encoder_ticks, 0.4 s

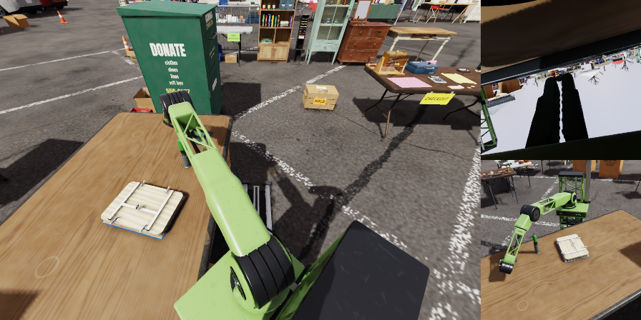R joints 15 74 58 -42 101 -33, 891 -381 23, -77 -49 -41, 53 -85 2, 6. Torso joints 626. Base. Camera -1 138 790, 51 -49 -71, -70 -72 0
2214,2888,2707,1568,3197,1678,6,626,0,0,2048

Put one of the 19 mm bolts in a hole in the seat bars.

2200,2855,2743,1675,3227,1922,0,626,0,0,2048
